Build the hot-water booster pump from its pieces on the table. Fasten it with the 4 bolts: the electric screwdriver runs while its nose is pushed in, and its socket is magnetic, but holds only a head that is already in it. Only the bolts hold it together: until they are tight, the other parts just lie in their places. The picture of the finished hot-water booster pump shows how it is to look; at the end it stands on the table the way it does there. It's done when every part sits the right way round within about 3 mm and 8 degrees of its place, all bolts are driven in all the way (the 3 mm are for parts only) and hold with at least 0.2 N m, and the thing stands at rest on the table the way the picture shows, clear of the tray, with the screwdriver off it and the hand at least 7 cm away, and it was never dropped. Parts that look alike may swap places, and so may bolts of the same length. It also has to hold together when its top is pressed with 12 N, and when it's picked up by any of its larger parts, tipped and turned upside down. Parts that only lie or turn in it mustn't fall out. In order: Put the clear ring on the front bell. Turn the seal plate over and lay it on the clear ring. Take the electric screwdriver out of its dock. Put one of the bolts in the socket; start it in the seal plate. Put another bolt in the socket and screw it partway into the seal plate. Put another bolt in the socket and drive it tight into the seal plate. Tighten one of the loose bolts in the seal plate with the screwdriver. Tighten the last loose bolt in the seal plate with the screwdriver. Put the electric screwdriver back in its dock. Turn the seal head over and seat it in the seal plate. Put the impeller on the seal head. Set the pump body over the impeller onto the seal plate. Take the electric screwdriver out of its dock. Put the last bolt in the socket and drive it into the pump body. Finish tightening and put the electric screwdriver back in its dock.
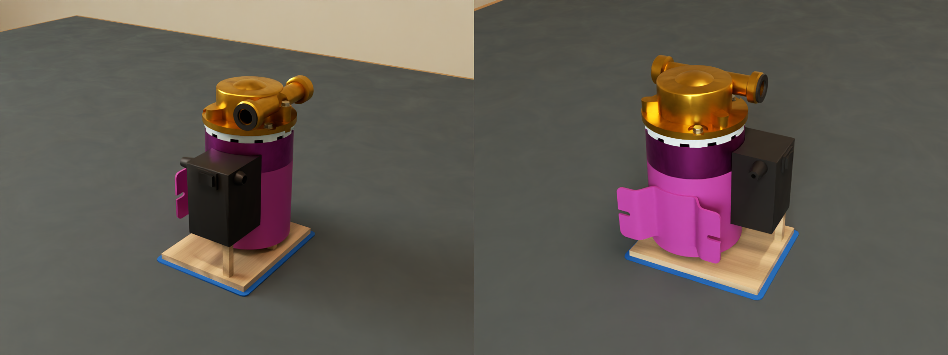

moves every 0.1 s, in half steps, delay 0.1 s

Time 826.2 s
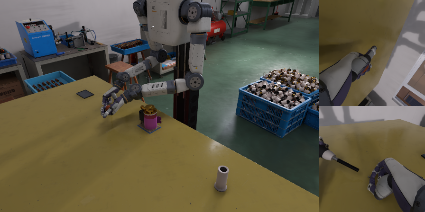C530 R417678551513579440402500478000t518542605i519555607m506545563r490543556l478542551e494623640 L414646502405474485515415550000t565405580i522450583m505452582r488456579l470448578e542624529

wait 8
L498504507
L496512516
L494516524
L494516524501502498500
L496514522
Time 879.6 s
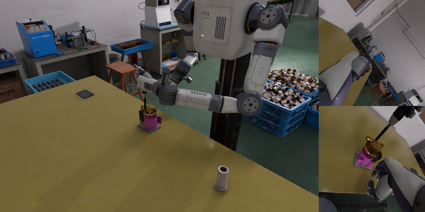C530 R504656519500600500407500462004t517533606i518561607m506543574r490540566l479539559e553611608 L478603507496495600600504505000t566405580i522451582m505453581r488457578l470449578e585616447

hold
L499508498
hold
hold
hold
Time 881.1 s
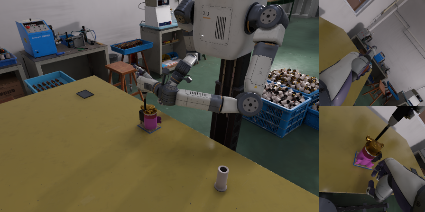C530 R504656519500600500407500462004t517533606i518561607m506543574r490540566l479539559e553611608 L478603507496495600600504505000t566405580i522451582m505453581r488457578l470449578e585616447

hold
hold
hold
L499508498
hold
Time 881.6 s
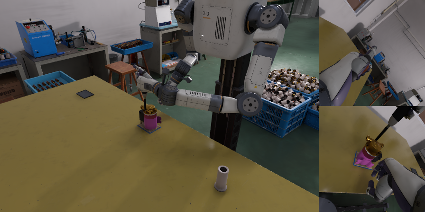C530 R504656519500600500407500462004t517533606i518561607m506543574r490540566l479539559e553611608 L478603507496495600600504505000t566405580i522451582m505453581r488457578l470449578e585616447

L499510498
hold
hold
L499510498
hold
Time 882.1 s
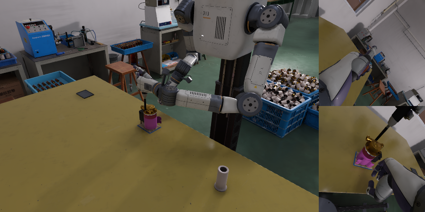C530 R504656519500600500407500462004t517533606i518561607m506543574r490540566l479539559e553611608 L478604507496495600600504505000t566405580i522451582m505453581r488457578l470449578e585616447

hold
L499510498
hold
hold
L499510498
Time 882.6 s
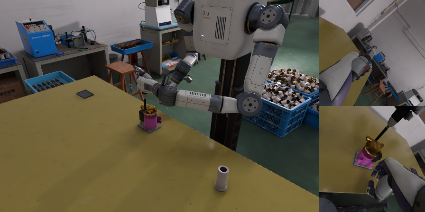C530 R504656519500600500407500462004t517533606i518561607m506543574r490540566l479539559e553611608 L478604507496495600600504505000t566405580i522451582m505453581r488457578l470449578e585616447

hold
hold
L499512498
hold
hold
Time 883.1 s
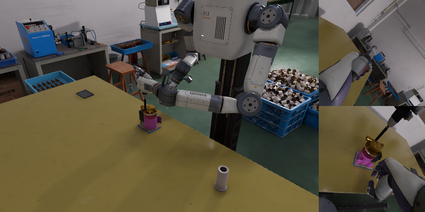C530 R504656519500600500407500462004t517533606i518561607m506543574r490540566l479539559e553611608 L478604507496495600600505505000t566405580i522451582m505453581r488457578l470449578e585616448

hold
hold
hold
hold
L501512496
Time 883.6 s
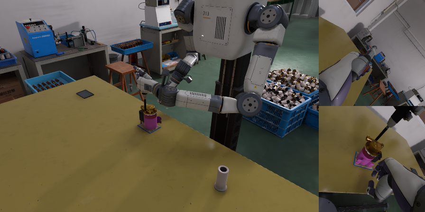C530 R504656519500600500407500462004t517533606i518561607m506543574r490540566l479539559e553611608 L478604507496495600600505505000t566405580i522451582m505453581r488457578l470449578e585616448

hold
hold
L499510498
hold
hold
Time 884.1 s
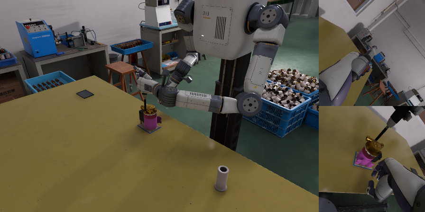C530 R504656519500600500407500462004t517533606i518561607m506543574r490540566l479539559e553611608 L478605507496495600600505505000t566405580i522451582m505453581r489457578l470449578e585616448

L499512498
hold
hold
Lm500501496
hold
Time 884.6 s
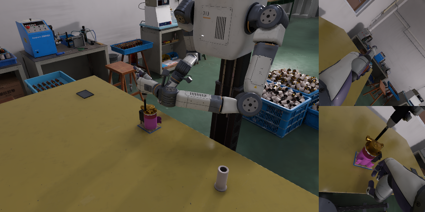C530 R504656519500600500407500462004t517533606i518561607m506543574r490540566l479539559e553611608 L478605507495495600600505505000t567406580i522451583m505453582r489457578l470449578e585616448

hold
hold
hold
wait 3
Le506542619
hold
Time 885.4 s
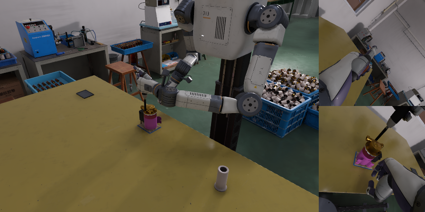C530 R504656518500600500407500462004t517533606i518561607m506543574r490540566l479539559e553611608 L478604507496495600600506504000t567406580i522451582m505454582r489458578l470449578e585619454

L499508498
L499498498
L501494496
L501490496r500500496
L499486498502500499500
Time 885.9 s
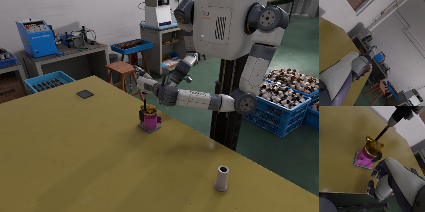C530 R504656518500600500407500462004t517533606i518561607m506543574r490540566l479539559e553611608 L478604507496494600600504505000t567406580i522451582m505454581r489458578l470449578e585621462

L498480501l501501499
L501476502
L500480500m500500495
L499480498l500501499
L498482501
